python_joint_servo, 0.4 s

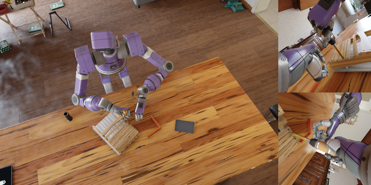R joints 48 30 -30 121 45 -49 -83, 542 -31 963, 92 15 -36, -18 98 -6, 0, tips 66 96 78, 21 32 75, 5 28 62, -11 27 52. L joints 58 45 -60 122 4 -46 51, 499 41 866, 39 -22 -89, -77 45 -45, 2, tips 18 -34 106, 18 -60 108, 7 -43 74, -10 -40 66. Torso joints 419. Base. Camera 1224 -98 2397, -52 12 -84, 34 94 -7
right.servo_j([0.840, 0.521, -0.519, 2.118, 0.790, -0.847, -1.445])
right.gripper.move(0.000)
right.move_thumb(0.066, 0.096, 0.078)
right.move_index(0.021, 0.032, 0.075)
right.move_middle(0.005, 0.028, 0.062)
right.move_ring(-0.011, 0.027, 0.052)
left.servo_j([1.016, 0.781, -1.052, 2.126, 0.072, -0.794, 0.891])
left.gripper.move(0.002)
left.move_thumb(0.018, -0.034, 0.106)
left.move_index(0.018, -0.060, 0.108)
left.move_middle(0.007, -0.043, 0.074)
left.move_ring(-0.010, -0.040, 0.066)
torso.move(0.419)
base.move(0.000, 0.000, 0.000)

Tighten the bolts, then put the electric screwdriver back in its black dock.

right.servo_j([0.947, 0.648, -0.677, 2.120, 0.752, -0.737, -1.274])
right.move_thumb(0.064, 0.095, 0.080)
right.move_index(0.021, 0.031, 0.069)
right.move_middle(0.006, 0.030, 0.059)
right.move_ring(-0.011, 0.030, 0.050)
left.servo_j([1.017, 0.782, -1.051, 2.128, 0.072, -0.795, 0.891])
left.move_index(0.018, -0.059, 0.108)
left.move_middle(0.006, -0.043, 0.074)
left.move_ring(-0.010, -0.040, 0.065)
